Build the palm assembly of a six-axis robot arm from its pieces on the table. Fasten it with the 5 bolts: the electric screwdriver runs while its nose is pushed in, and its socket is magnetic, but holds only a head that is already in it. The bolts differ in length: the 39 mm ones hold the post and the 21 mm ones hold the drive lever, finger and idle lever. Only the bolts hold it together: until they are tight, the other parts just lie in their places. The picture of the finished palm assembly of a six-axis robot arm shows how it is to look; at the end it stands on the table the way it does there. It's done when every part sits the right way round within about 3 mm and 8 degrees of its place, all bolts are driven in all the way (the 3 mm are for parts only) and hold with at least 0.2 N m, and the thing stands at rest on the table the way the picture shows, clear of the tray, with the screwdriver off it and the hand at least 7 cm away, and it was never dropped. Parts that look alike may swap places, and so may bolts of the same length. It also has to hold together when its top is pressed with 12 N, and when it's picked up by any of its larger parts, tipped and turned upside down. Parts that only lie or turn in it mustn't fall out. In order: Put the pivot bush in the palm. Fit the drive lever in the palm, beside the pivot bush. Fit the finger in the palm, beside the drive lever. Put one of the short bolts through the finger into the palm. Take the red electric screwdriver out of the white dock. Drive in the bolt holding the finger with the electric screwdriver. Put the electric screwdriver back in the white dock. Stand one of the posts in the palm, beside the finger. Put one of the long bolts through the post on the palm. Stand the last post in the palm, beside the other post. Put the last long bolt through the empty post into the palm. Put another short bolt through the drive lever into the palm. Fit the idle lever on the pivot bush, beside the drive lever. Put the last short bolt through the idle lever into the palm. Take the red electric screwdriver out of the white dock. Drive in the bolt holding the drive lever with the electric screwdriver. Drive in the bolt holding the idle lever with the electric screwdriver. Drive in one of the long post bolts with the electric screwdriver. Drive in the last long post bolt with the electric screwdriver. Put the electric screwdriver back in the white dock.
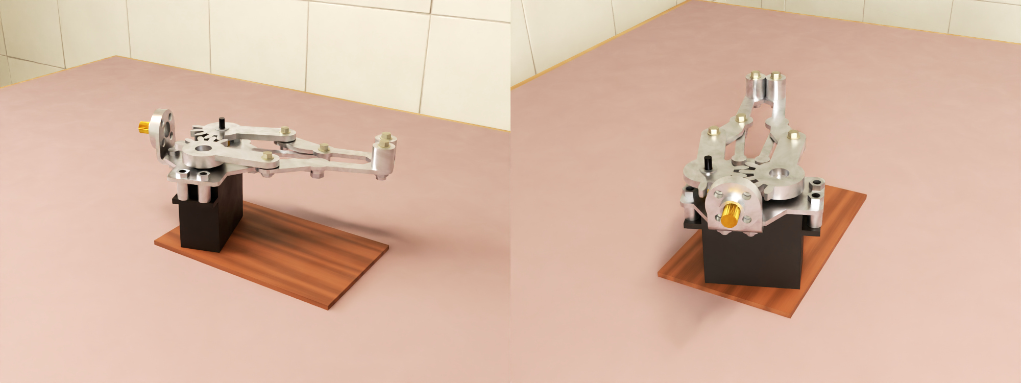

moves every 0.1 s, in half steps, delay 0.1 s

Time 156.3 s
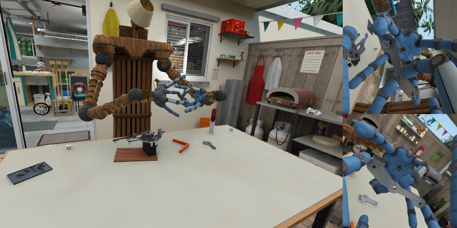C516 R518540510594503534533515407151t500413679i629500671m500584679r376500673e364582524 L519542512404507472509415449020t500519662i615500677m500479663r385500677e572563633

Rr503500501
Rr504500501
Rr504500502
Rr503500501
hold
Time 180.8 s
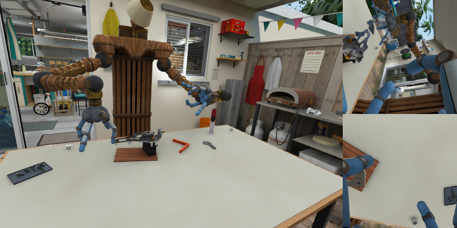C516 R409593447502600498400502506128t500421679i646500657m500569679r354500658e318528500 L528542515404507472509415449040t500530663i646500658m500471663r356500659e573561635

R421520464500530502500t500508500m500488500
R421520464500530502500t500509500m500488500
R419520467500530500500t500511500m500487500e472510521
R419520467500530500500t500512499m500487497
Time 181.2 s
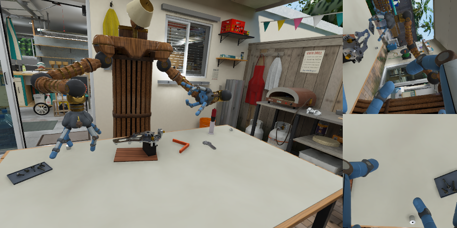C516 R392598439502600499404502529103t500432679i646500657m500555679r354500658e310531505 L528542515404507472509415449040t500530663i646500658m500471663r356500659e573561635

R419520465500530500500t500513499m500487491e482506517
R421520466500530500500t500513500m500489489
R421520466500528500500t500512500m500489487
R421522464500528500500t500512495m500488492e490504509
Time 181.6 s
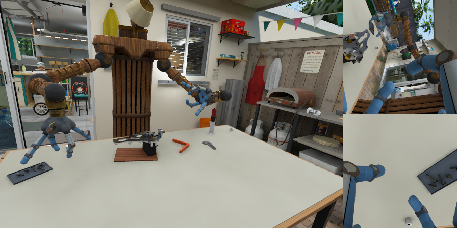C516 R374603431502600500413502550070t500449679i646500657m500538669r354500658e305532510 L528542515404507472509415449040t500530663i646500658m500471663r356500659e573561635

R421522464500528500500t500512489m500489496
R419520465500526502500t500511487m500490499
R419518465499524502500t500511489m500489499e499500502
R421520466498522500500t500510494m500494499
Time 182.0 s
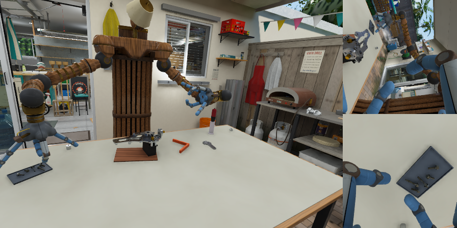C516 R356608423502600501426501567041t500464667i646500657m500525663r354500658e303534513 L528542515404507472509415449040t500530663i646500658m500471663r356500659e573561635

R424520468500520500500t500507498m500494500
R433522472500516502500t500505500m500497500e506498492
R444522475499512502500t500504500
R463522485t500504500
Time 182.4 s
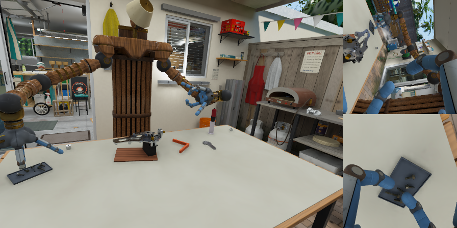C516 R340613415502600501436500577025t500474663i646500657m500518663r354500658e303534512 L528542515404507472509415449040t500530663i646500658m500471663r356500659e573561635

R482522494498502500500t500506500
R494516500t500505500
Rt500502500
Rt500501499i498500502m500496498r501500501
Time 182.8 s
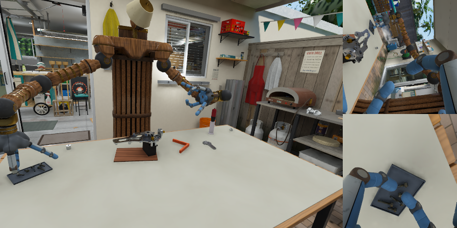C516 R336617413502600501438501578018t500480663i646500657m500518663r354500658e304535512 L528542515404507472509415449040t500530663i646500658m500471663r356500659e573561635

Rt500502500i500500501m500499500r500500499
Rm500501500r500500499
Rm500502501r499500499
hold
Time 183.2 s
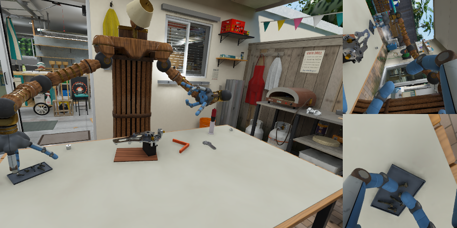C516 R336617413502600500438501578015t500482663i646500658m500517663r355500658e304535512 L528542515404507472509415449040t500530663i646500658m500471663r356500659e573561635

hold
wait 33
R499502504
R497512511500498500500
R494520516500496500500
